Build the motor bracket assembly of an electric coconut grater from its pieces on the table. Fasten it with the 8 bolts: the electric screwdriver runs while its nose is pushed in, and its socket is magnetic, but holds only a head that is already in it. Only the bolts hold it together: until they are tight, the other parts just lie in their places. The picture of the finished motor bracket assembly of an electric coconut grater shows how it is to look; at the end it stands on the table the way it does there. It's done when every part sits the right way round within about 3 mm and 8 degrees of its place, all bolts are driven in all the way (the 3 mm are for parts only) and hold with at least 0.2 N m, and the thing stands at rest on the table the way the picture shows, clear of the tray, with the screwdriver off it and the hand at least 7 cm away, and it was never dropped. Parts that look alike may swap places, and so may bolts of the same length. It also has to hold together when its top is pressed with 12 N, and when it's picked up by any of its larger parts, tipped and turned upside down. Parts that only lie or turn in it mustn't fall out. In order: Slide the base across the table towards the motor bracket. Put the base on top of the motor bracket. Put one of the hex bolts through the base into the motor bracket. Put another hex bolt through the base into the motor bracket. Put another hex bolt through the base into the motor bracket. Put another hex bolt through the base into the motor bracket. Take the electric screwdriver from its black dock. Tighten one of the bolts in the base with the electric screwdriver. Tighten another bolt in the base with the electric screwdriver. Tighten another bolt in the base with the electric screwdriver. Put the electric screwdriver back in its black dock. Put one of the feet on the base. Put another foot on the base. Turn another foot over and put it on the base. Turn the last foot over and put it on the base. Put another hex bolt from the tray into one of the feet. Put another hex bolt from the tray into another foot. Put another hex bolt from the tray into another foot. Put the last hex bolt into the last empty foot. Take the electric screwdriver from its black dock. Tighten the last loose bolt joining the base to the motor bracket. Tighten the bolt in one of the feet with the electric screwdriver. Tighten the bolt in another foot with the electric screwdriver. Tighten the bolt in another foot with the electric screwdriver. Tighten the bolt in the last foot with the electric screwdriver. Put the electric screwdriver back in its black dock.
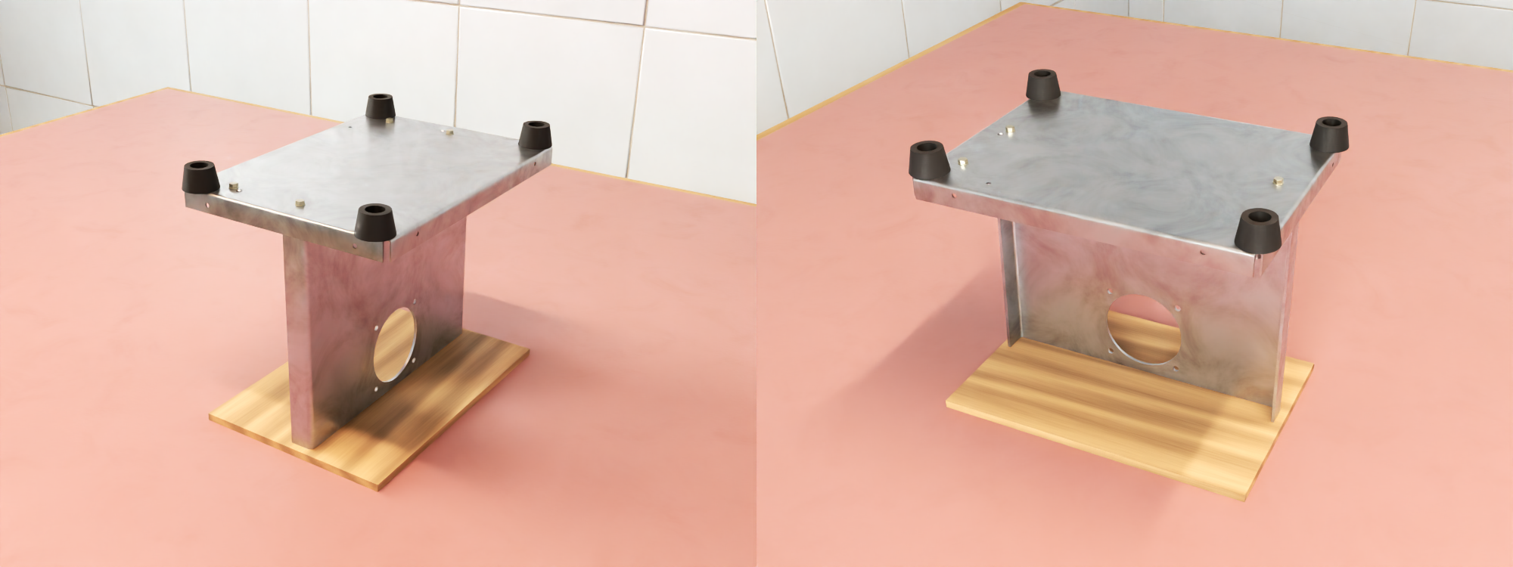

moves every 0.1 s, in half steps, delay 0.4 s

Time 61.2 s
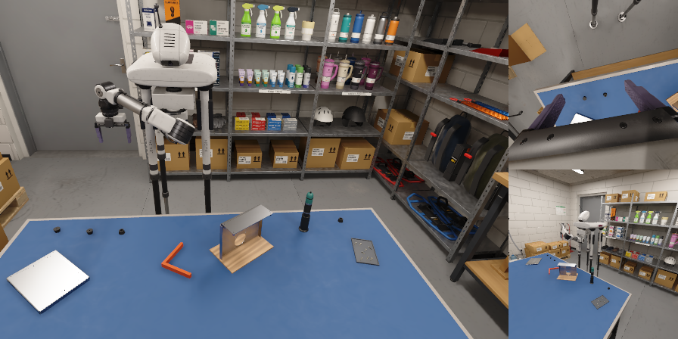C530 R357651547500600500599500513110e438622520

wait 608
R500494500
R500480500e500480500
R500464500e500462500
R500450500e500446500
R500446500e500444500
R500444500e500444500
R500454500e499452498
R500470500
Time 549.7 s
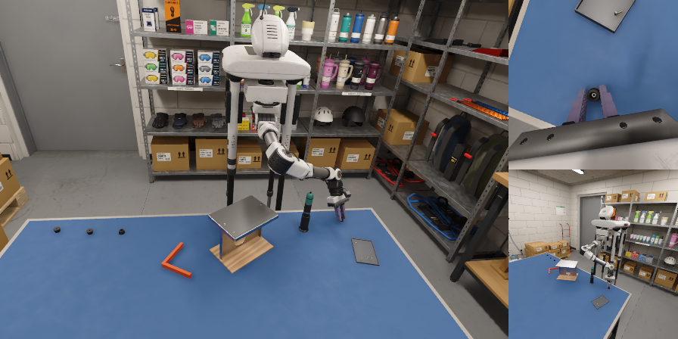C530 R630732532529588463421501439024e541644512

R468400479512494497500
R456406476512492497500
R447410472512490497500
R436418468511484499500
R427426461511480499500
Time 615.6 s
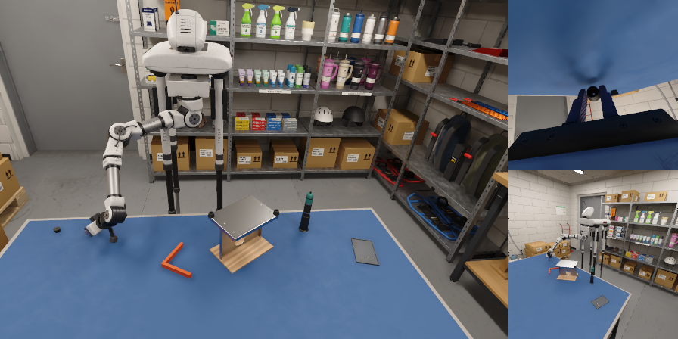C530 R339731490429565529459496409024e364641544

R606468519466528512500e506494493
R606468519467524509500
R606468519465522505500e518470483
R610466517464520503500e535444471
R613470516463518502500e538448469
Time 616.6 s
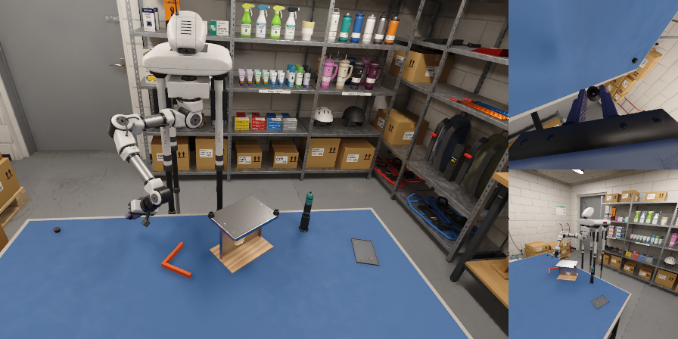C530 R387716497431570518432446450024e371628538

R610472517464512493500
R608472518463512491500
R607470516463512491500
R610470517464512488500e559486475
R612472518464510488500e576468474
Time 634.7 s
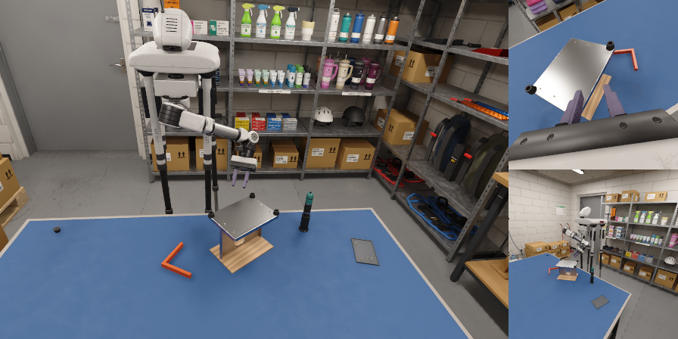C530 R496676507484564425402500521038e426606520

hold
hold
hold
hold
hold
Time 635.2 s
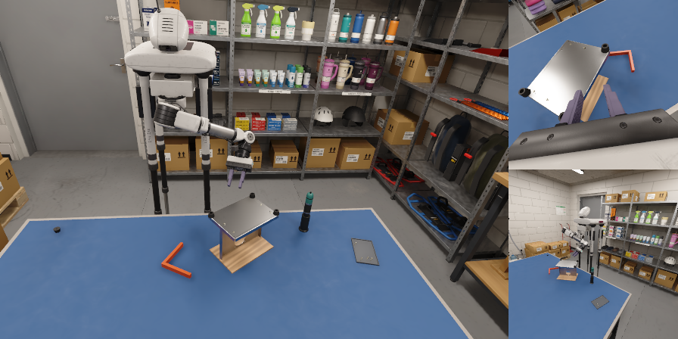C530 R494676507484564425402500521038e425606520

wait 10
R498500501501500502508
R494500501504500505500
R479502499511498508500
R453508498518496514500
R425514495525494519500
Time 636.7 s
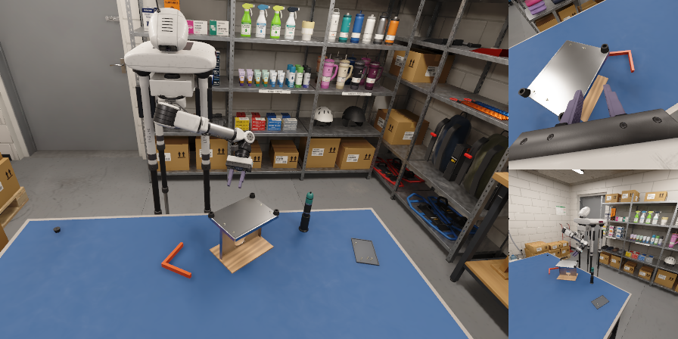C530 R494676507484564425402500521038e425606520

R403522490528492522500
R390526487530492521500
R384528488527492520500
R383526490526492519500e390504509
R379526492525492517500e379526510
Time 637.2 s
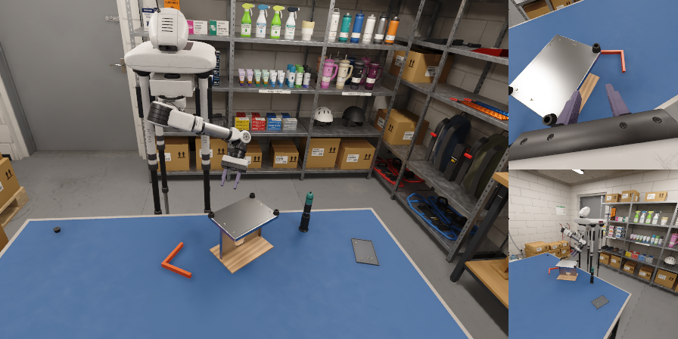C530 R483678506479571433402486517046e413604519

R377528491525492515500
R380532489525492515500
R385534490525492515500
R388532492526492512500
R387530495525492511500
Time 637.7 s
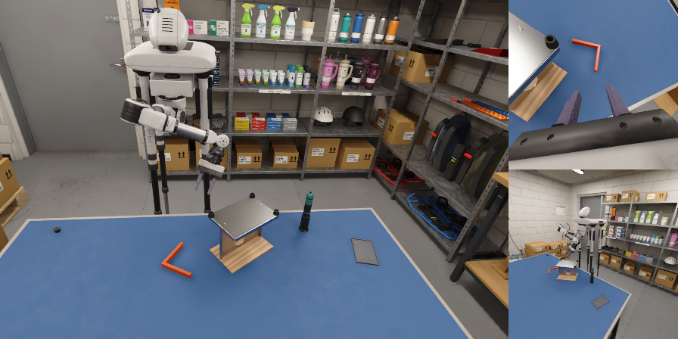C530 R454685504471581449405468504046e384607522

R384528497525492511500e409516551
R385528494525492511500e405538553
R384532488524492509500
R381534485524492509500
R378534484524492509500
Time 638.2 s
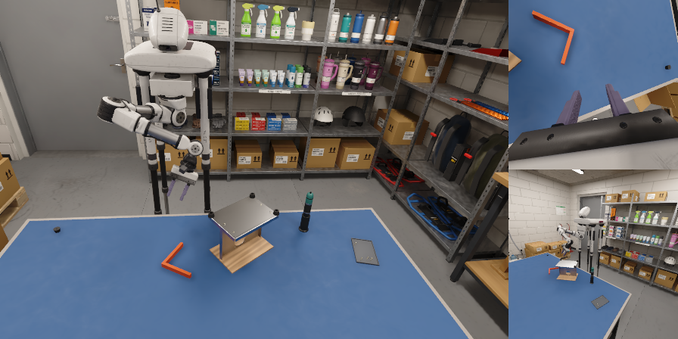C530 R425693501465587465409459489046e361608533

R380534488524492509500
R381534491524490509500
R385532494525490506500e463510544
R387532493525490506500
R388532491524492504500
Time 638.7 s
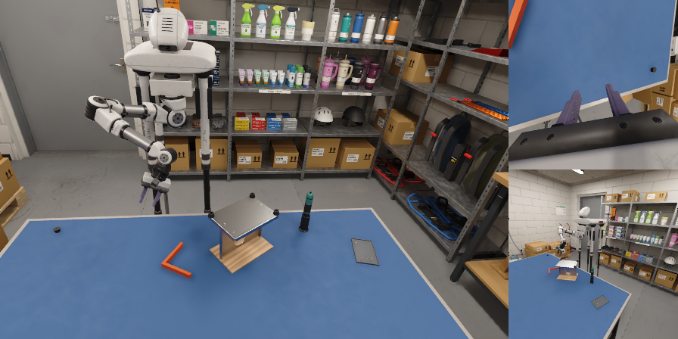C530 R395701498460590481414456474046e343612547

R387534489525490506500
R385534490526490503500
R387536493526490503500
R387534495526492503500
R388530492528490503500
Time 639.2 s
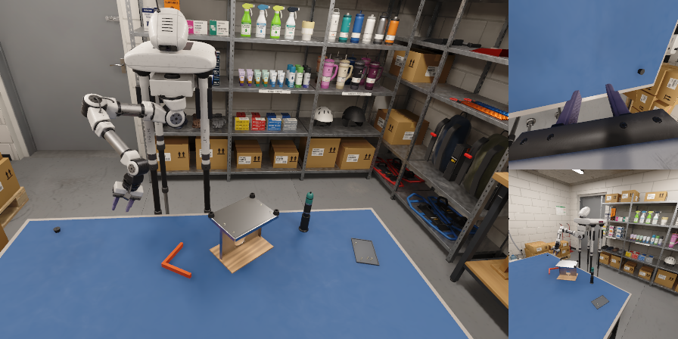C530 R366709496457590497419460458046e336615556

R388526488527490501500
R390528487529490500500
R393532488529490500500
R393534488530490499500
R395532487532488498500
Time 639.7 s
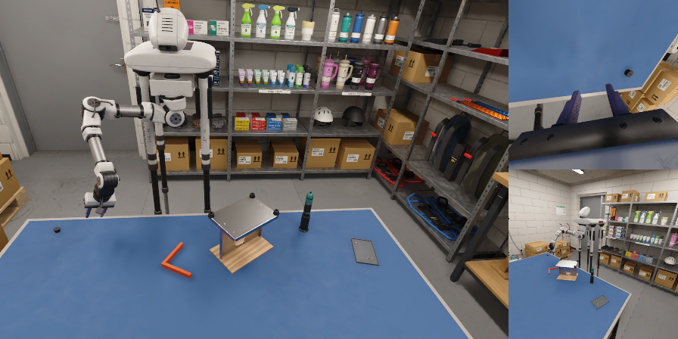C530 R338718494454588515424470443046e334620556

R405530489534488497500
R423526492532490498500e527572463
R451518494523492498500
R476510496514496498500e514542487
hold
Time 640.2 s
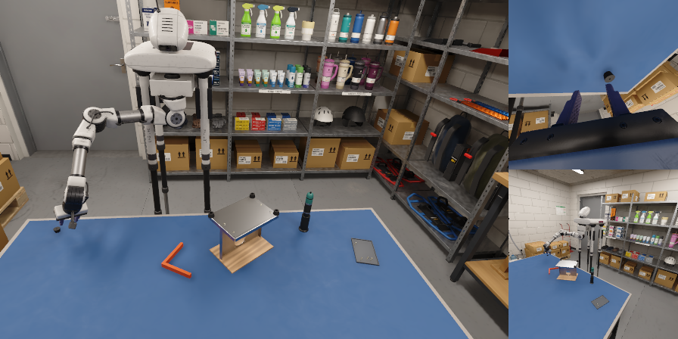C530 R311725491453582534429488430046e338633548

R498502501
R500504500501498502500
hold
hold
hold
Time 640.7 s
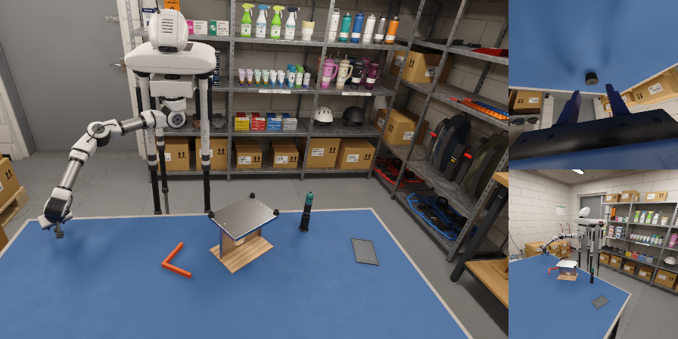C530 R302728490454577544432501427046e341642545

hold
hold
hold
hold
hold
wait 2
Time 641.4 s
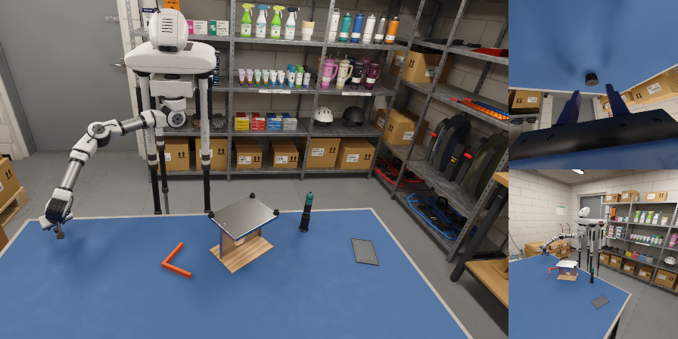C530 R302729490453577544432500426046e341642544

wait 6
R500504500
R500512500
R499520498
R501526497
R501524497
R500520500
R498512501
R500506500
hold
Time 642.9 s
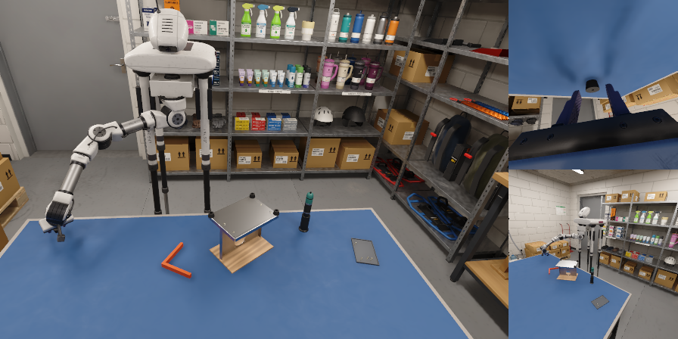C530 R302733490453577544432501426046e343646543

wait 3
R500500500498500501474
hold
R498500501500500500500
hold
hold
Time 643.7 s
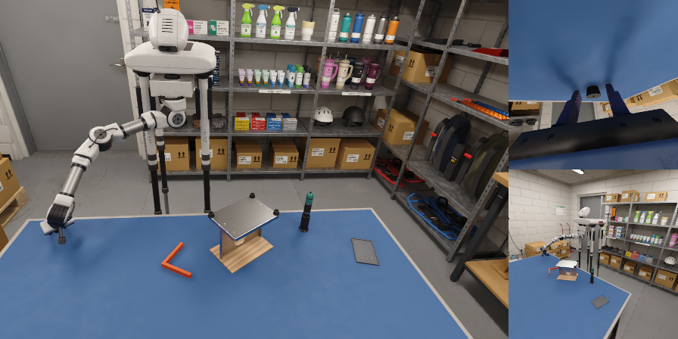C530 R302735490453577544433500426046e343647543

R502500499
hold
hold
hold
hold
hold
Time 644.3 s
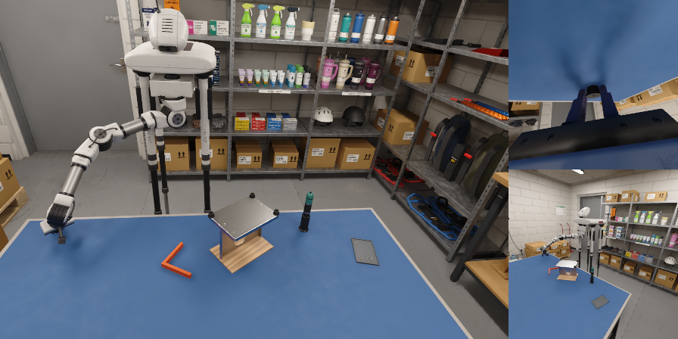C530 R302735490453577543433500426025e343647543

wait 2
R500500500499500498500
R499498498496500495500
R499494498491500491500
R497488499486500484500
R498488501478500477500
R500492500471500467500
R500496500465500459500
R500498500458502453500
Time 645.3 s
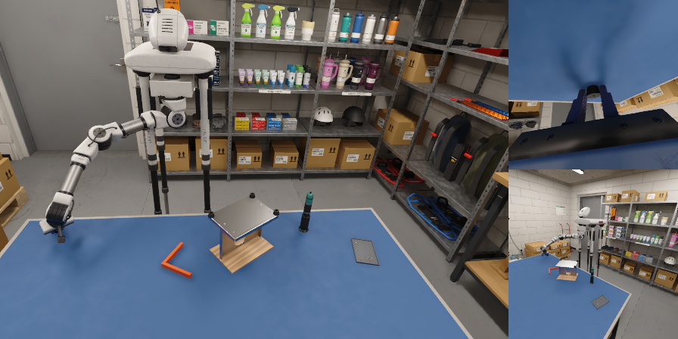C530 R302734490456580540433500426025e340644546

R500498500454502449500
R500500500451500446500
R500500500451500446500
R501502502451500446500
R501500502454500449500
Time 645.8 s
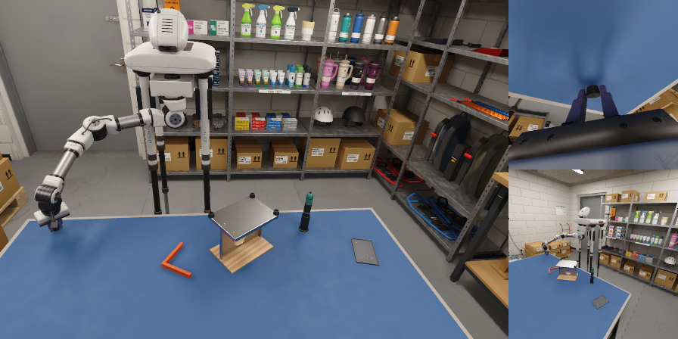C530 R302733490485598515432500426025e327642566

R499500503459500455500
R500500500464500461500
R500506500472500469500
R502508499478500477500
R502508499487500486500
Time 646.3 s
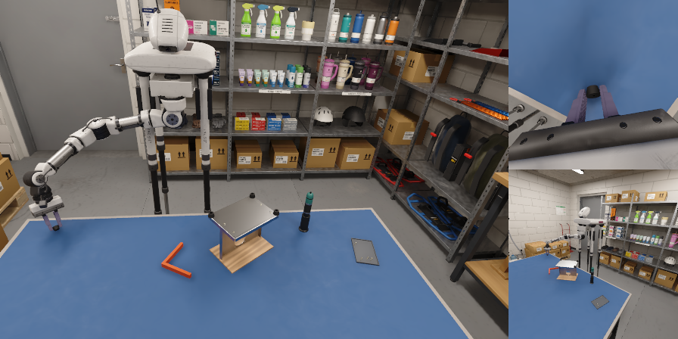C530 R301732490529592475433501426025e323657585

R503506501492500493500
hold
R503502501499500498500
hold
R500500500
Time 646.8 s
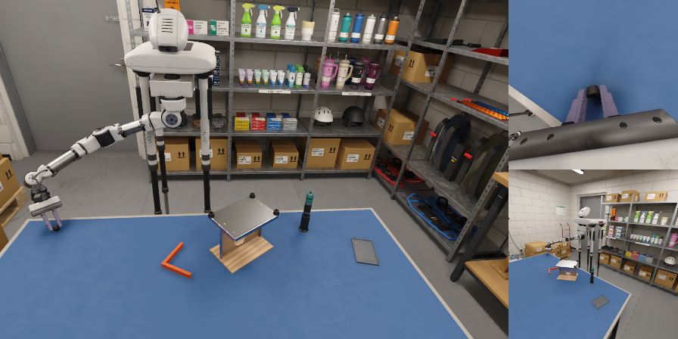C530 R301733490547578458433500426025e325666587

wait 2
R500502500
R497504499
R498506501
R500506500
R501506502
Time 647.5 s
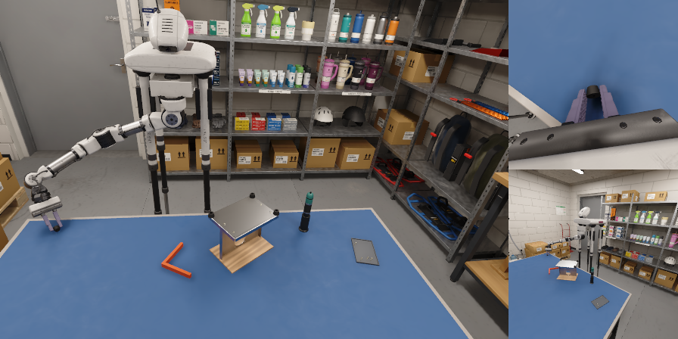C530 R302734490548577457433500426025e325666587

R500508500
R500500500
hold
hold
hold
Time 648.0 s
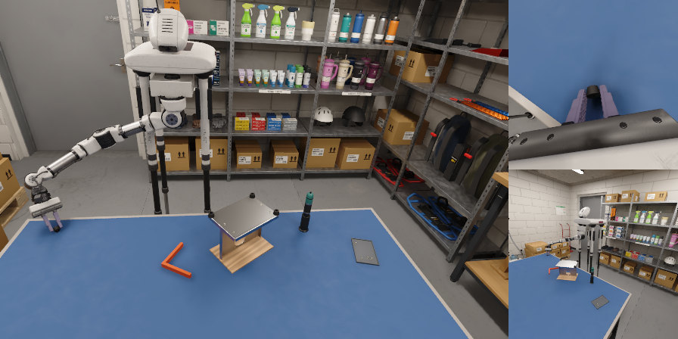C530 R302735490548577457433500426025e326666586

hold
hold
hold
hold
R500500500500500500517
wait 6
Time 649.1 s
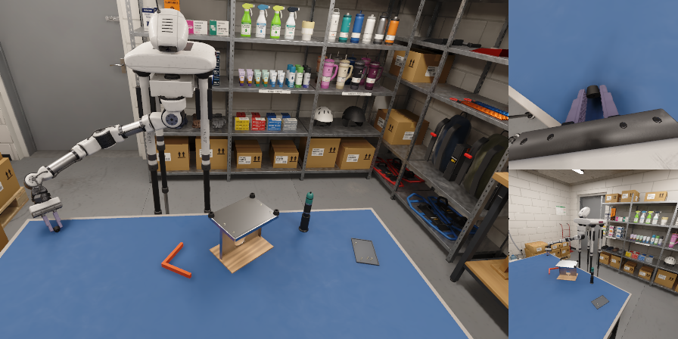C530 R302735490548577457433500426025e326666586

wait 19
R500502500504500503500
R499502498508500507500
R501500497514500516500
R503498496520500524500
R501498497529500535500
R502498499537500542500
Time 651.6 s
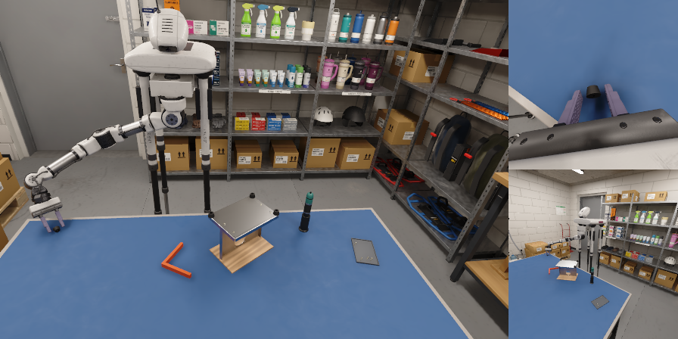C530 R302735490547578458433501426042e325665586

R504498500545498550500
R503498501549498554500
R500498500553500557500
R497500499554500559500
R497502499552500560500
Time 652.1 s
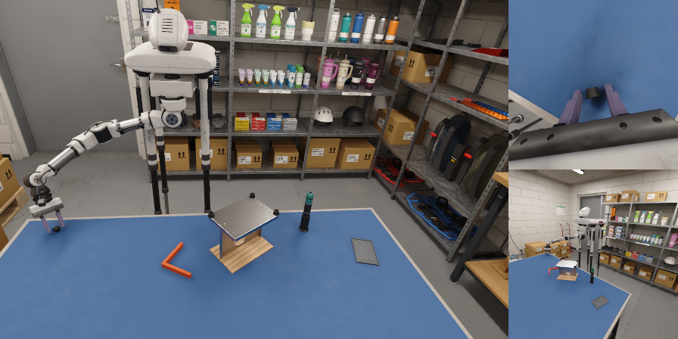C530 R302735490523595479433500426042e323652581

R497502499551500558500
R497502499547500553500
R500504500544500548500e575544410
R501504502536500540500
R502504504528500531500e556550450
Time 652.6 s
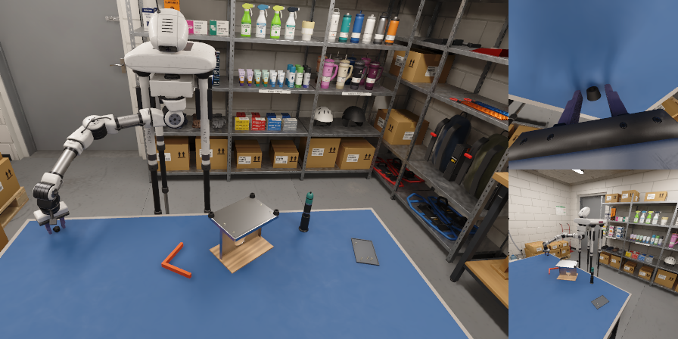C530 R302735490475594522433500426042e333642555

R501502502519500522500
R501500502513500514500
hold
hold
hold
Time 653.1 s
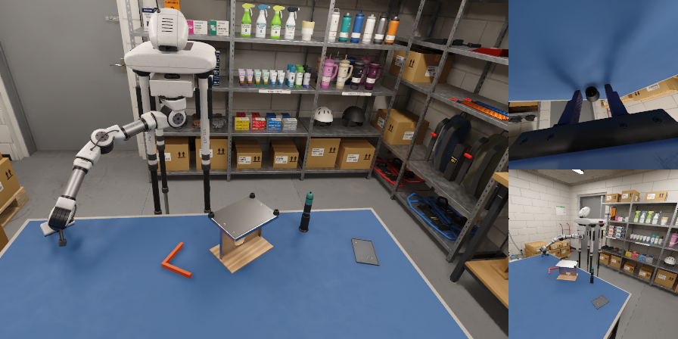C530 R302735490446569548433500426042e349651539

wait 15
R500500500500500500478
hold
hold
hold
hold
hold
hold
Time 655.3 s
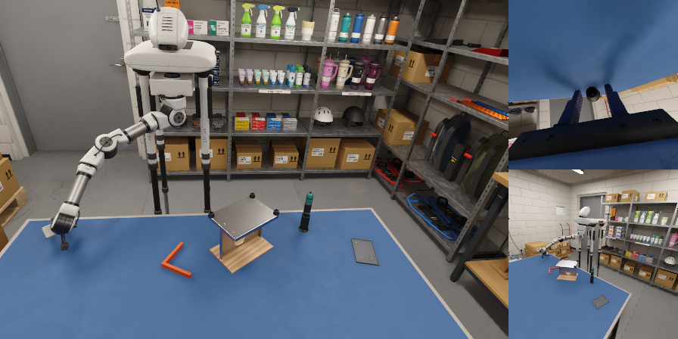C530 R302735490443565551433500426042e350653537

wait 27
R502490499
R504478498499500498500
R522464494491502491500
R544456491485502483500
R573454481480500476500
R595458476478500473500
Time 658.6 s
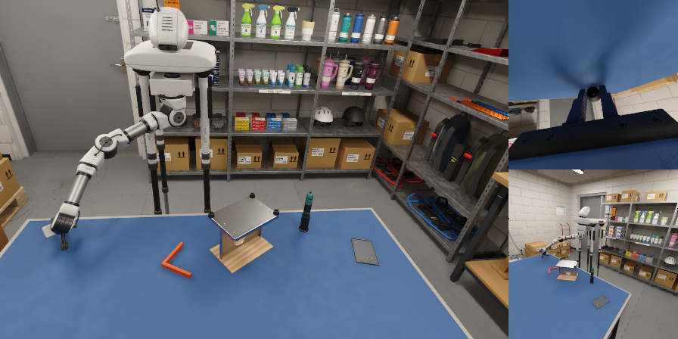C530 R302734489443565551433500426024e349651538

R607462474479502474500
R613466476480502476500
R613468478480502476500
R615468477480502476500
R617468476481502478500
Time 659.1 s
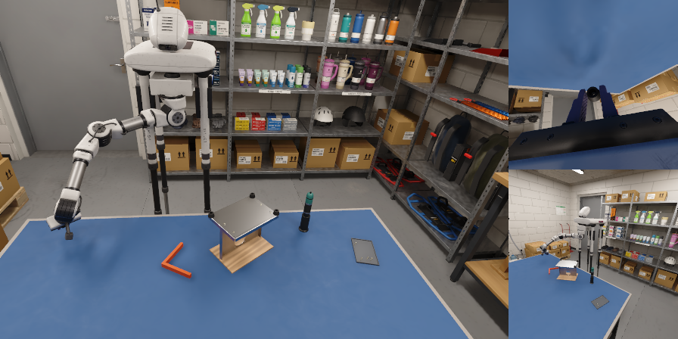C530 R317724486455580540433500426024e341637544

R619470476481500478500
R618472474484500479500
R616470475484500479500e503502496
R618470474484502479500
R617468472482502480500
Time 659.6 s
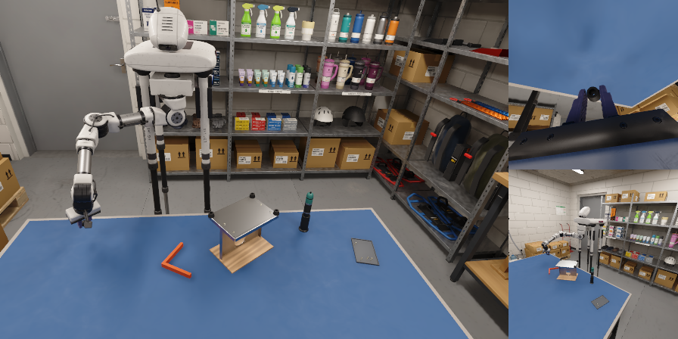C530 R346716480472592526432500426024e339632547

R617470472482500480500
R616468475482500480500
R618470478484500479500
R620472479484500479500
R620474479484500479500
